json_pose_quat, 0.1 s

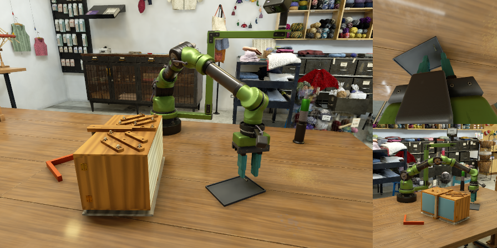R 402 387 44, 3 2 -100, -39 92 0, 31. Camera 1021 324 400, -93 -19 -33, -21 98 1
{"arm": {"position": [0.402, 0.387, 0.044], "rotation": [0.018, -0.196, 0.980, 0.005], "gripper": 0.031}}

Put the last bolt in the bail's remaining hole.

{}
